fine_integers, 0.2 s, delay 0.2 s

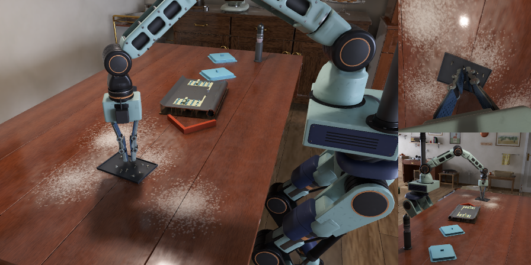R 567 257 38, 2 -3 -100, -88 -47 0, 10. Base. Camera 107 933 554, 30 -82 -49, -94 -34 0
56683,25660,3799,26815,-16058,450,1019,0,0,0

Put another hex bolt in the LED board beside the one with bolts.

56582,25981,2962,26916,-15868,451,1021,7,-3,0
